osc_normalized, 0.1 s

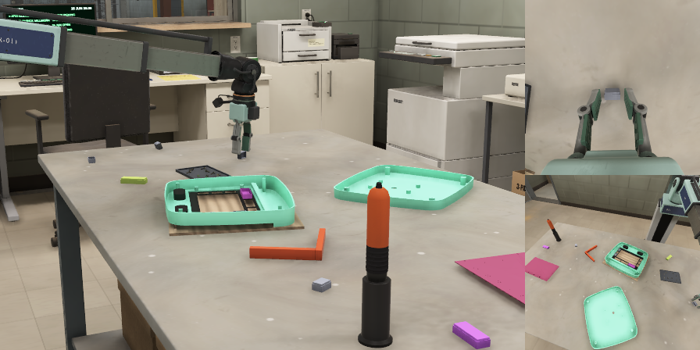R 878 177 32, -5 7 -100, 82 57 0, 39. Base. Camera 70 -1856 473, 38 89 -23, 92 -40 -1

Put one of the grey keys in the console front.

[0.006, -0.008, -0.003, 0.130, 0.089, 0.001, 0.19, 0.000, 0.000, 0.000]
